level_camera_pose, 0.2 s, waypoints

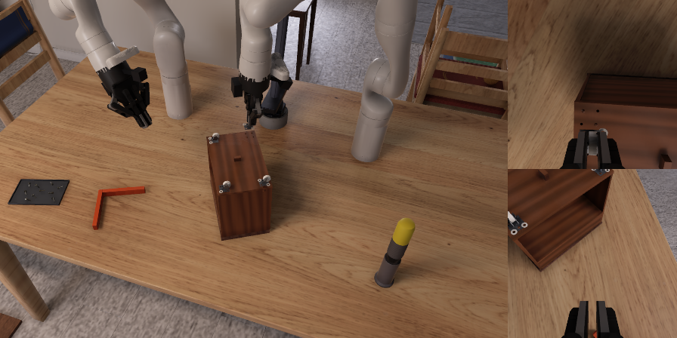R -277 691 859, 44 83 -35, -52 -7 -85, 7. L -2 711 893, -5 100 6, 25 7 -97, 8. Camera 967, 0 71 70, 100 -1 0
R431673465544583465448493415007 L500678473495600506525507403008

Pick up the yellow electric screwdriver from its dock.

R420679465539587470451492413005 L500682475500600501521501402006
